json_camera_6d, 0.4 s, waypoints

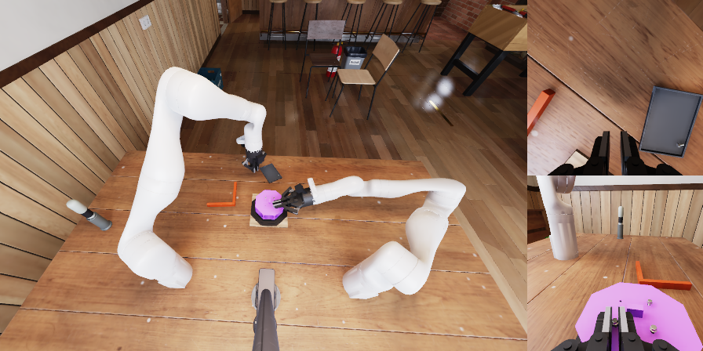R 64 120 826, -96 25 13, -12 -79 60, 6. L -42 -39 951, 0 62 78, 79 -48 38, 11. Camera 819, 0 -62 -79
{"right": {"position": [0.064, 0.120, 0.826], "rotation": [-0.254, -0.564, -0.786, -0.122, -0.787, 0.605], "gripper": 0.006}, "left": {"position": [-0.042, -0.039, 0.951], "rotation": [-0.610, -0.620, 0.493, 0.793, -0.479, 0.377], "gripper": 0.011}}

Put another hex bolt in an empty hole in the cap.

{"right": {"position": [0.064, 0.120, 0.826], "rotation": [-0.255, -0.564, -0.785, -0.121, -0.787, 0.605], "gripper": 0.000}, "left": {"position": [-0.003, -0.037, 0.966], "rotation": [-0.890, -0.357, 0.283, 0.455, -0.701, 0.549], "gripper": 0.011}}
